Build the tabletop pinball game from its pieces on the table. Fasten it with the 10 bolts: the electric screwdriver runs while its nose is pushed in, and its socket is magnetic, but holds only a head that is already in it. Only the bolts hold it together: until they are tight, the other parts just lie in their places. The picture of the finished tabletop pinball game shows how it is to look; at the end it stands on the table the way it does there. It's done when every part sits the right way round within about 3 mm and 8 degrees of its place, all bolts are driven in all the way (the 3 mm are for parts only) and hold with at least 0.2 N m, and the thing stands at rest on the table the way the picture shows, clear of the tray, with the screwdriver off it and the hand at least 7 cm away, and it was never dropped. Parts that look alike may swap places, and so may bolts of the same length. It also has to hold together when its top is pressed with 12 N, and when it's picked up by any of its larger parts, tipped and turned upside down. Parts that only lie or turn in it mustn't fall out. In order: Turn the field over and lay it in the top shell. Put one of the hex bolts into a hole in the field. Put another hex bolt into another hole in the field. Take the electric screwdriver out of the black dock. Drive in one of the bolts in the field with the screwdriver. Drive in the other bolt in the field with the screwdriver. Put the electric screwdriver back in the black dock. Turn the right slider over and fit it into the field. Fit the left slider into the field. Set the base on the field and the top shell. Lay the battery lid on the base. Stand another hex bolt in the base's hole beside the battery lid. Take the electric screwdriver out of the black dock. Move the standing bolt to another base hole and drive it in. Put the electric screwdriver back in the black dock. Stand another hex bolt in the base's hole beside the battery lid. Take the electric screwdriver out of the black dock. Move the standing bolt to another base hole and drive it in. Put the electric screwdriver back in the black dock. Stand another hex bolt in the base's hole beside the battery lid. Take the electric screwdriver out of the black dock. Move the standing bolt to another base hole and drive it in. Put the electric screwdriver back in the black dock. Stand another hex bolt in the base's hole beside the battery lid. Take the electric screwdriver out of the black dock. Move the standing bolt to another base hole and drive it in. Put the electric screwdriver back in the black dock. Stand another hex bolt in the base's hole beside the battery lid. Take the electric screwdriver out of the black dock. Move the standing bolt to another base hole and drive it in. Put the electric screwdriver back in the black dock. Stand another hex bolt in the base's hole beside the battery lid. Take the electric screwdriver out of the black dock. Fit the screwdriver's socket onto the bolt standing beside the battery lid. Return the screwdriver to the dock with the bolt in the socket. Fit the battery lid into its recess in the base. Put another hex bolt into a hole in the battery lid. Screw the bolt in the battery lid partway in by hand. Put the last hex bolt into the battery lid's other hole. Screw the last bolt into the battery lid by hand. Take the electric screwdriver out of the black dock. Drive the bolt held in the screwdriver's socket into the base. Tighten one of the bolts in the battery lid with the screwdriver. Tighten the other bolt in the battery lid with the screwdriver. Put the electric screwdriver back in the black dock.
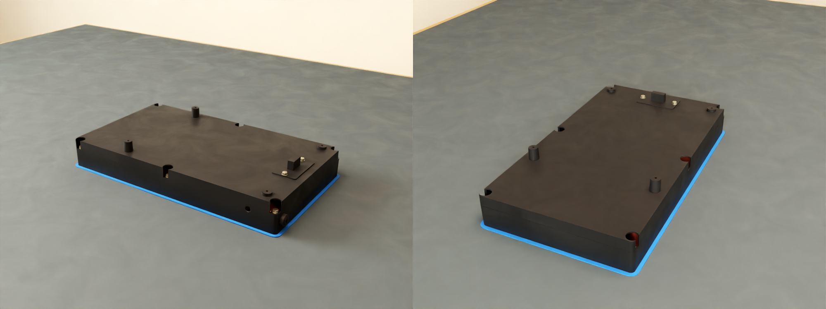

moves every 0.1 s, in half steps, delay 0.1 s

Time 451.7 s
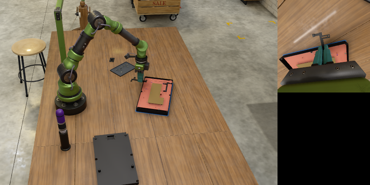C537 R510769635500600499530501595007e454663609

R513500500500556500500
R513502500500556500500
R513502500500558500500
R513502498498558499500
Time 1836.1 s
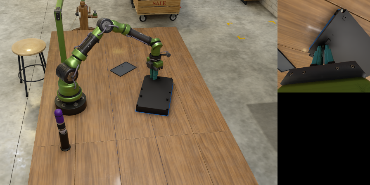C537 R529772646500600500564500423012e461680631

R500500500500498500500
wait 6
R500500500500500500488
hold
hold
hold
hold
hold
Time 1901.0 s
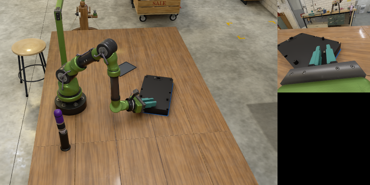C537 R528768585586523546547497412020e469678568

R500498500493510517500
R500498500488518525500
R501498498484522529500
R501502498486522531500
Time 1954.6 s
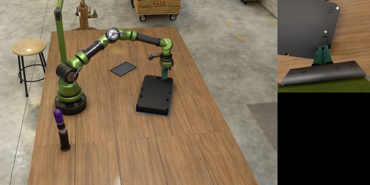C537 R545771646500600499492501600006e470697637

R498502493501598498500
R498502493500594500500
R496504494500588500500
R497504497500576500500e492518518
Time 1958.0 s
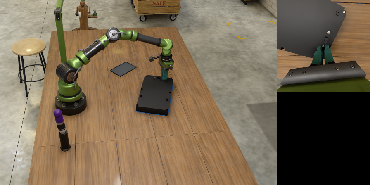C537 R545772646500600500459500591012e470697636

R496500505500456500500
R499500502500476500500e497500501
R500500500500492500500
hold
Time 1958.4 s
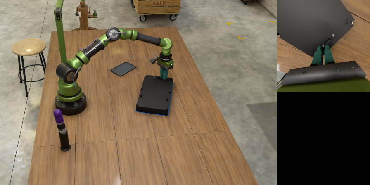C537 R545772647500600500435500576012e470695634

hold
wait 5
R500500500500500500488
hold
hold
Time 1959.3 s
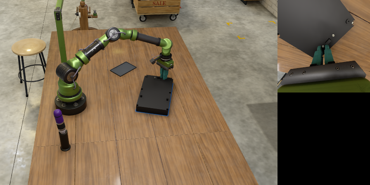C537 R545772647500600500435500576011e470695635

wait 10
R500502500
R500504500500508500500
R501504498500526500500
R501504496500546500500
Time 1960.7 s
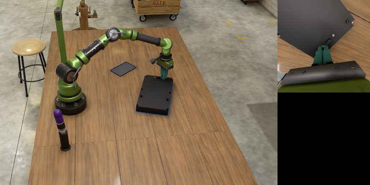C537 R545772647500600500437500577006e470695635

R504504495500564500500
R502504494500578500500
R502504492500588500500
R501504492500594500500e494518519
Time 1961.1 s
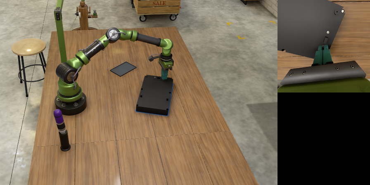C537 R545772646500600500477500597006e470697636

R499504491500598500500
R499504491498598499500
R496504492498594499500
R496504494500586500500
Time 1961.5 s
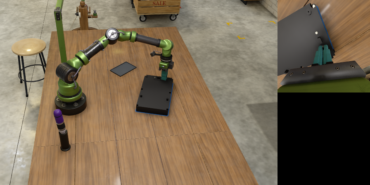C537 R545772644500600500547500589006e469700639

R495504496500576500500
R497502497498556499500e493516517
R498502499500530500500
hold
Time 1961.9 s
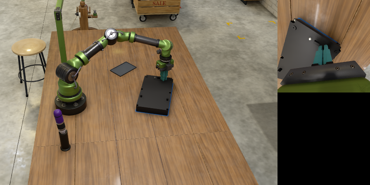C537 R544772643500600500586500551006e467702642

hold
hold
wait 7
R502500501
hold
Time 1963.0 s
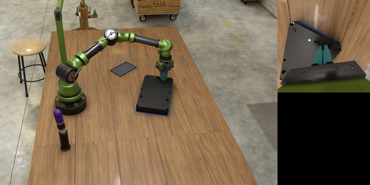C537 R544772643500600500588500548006e467703643

R502500501501500498514
R502500501501500498506
hold
hold
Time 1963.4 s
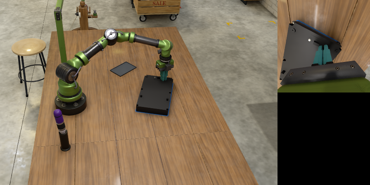C537 R544772643500600500588500548009e467703643

R500500500500486500500
R501498503500462500500
R505498504500438500500
R504500506500418500500
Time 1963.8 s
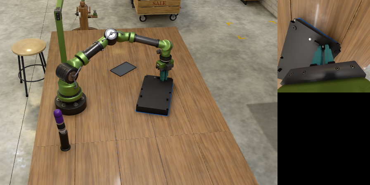C537 R544771643500600500581500559012e467702642

R504500506500408500500
R504498508500402500500e506488487
R501500509500400500500
R501500511500400500500
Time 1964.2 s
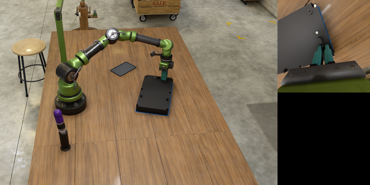C537 R545771645500600500526500597012e469699638

R500500506500406500500
R498500506500416500500
R497500503500432500500
R497500503500450500500
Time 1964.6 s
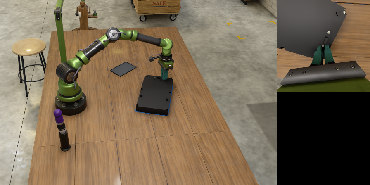C537 R545771646500600500457500590012e470696635

R497500501500468500500e497498501
R500500500
R500502500500498500500
R500500500
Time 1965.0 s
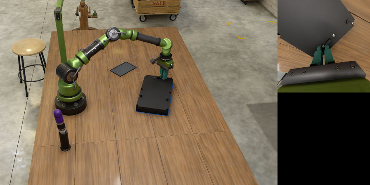C537 R545771647500600500435500576012e470695635

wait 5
R500500500500500500488
hold
hold
hold
hold
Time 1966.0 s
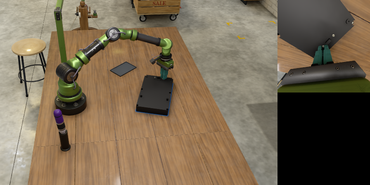C537 R545771647500600500435500576007e470695635

hold
hold
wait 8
R500502500
R500502500500502500500
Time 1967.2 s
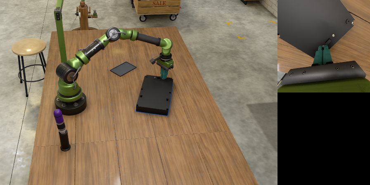C537 R545771647500600500435500576006e470695635

R500504500500518500500
R503504499500538500500
R503504497500556500500
R502504494500572500500
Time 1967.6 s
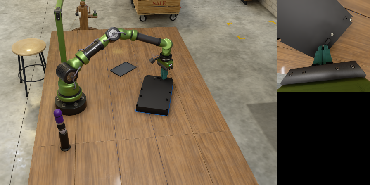C537 R545771647500600500447500585006e470696635

R502504494500584500500
R500504494498592499500
R498504493498596499500e491518522
R498504493500598500500
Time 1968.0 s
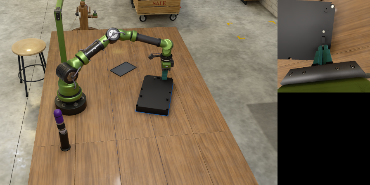C537 R545771645500600500504500600006e470698637

R496504492500596500500
R496504494500590500500
R496504494500580500500
R495504496498566499500e493516517
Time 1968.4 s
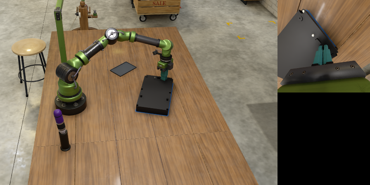C537 R545772644500600500568500573006e468701641

R497504497498540499500
R498504499500516500500
hold
R500504500
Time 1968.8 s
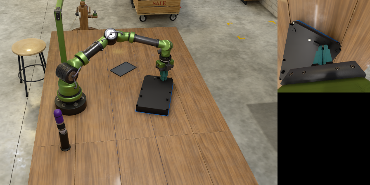C537 R544772643500600500588500548006e467702643

hold
hold
hold
hold
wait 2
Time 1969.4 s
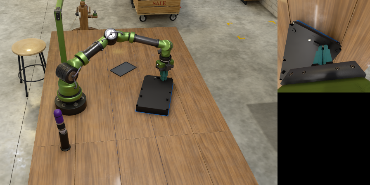C537 R544772643500600500588500548006e467702643

hold
R500502500
hold
R500502500498500499515
R500502500498500499506
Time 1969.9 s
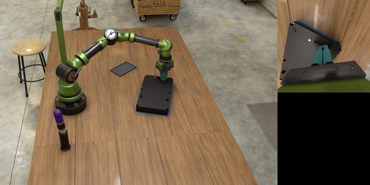C537 R544772643500600500588500548006e467702643

hold
hold
hold
hold
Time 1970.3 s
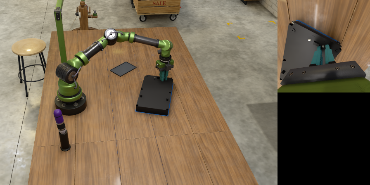C537 R544772643500600499588500548012e467703643

R500500500500494500500
R501498503500472500500
R503498503502446501500
R503498505502426501500
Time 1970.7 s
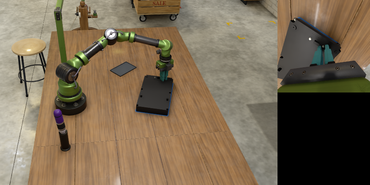C537 R544772643500600500580500560012e467702642

R504500506500412500500e506490487
R504500508500402500500
R504500508500398500500
R501500509500400500500
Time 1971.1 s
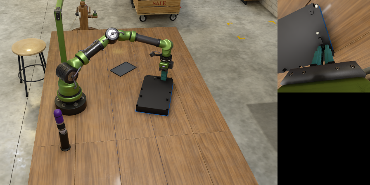C537 R545772645500600500524500597012e469699639

R499500510500404500500
R499500508500414500500e502490492
R498500506500426500500
R497502503500442500500
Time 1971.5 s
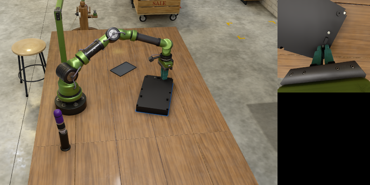C537 R545772647500600500456500590012e470696636

R497500501500460500500
R499498502500480500500
R500500500500494500500
R500500500
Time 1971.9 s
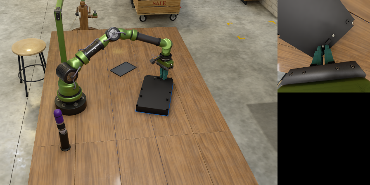C537 R545772647500600500435500576012e470695634

hold
hold
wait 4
R500500500500500500488
hold
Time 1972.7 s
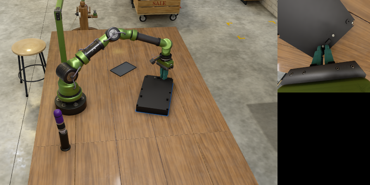C537 R545772647500600500435500576012e470695634

hold
hold
hold
hold
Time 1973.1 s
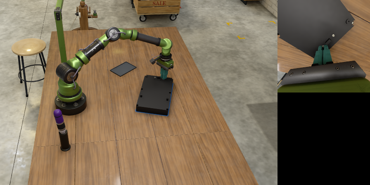C537 R545772647500600500435500576006e470695634

hold
hold
hold
hold
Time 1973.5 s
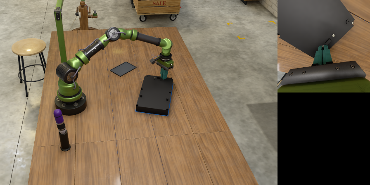C537 R545772647500600500435500576006e470695634

hold
hold
hold
R500498500
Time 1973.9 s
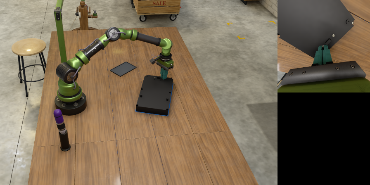C537 R545772647500600500435500576006e470695634

R500496500
hold
hold
hold
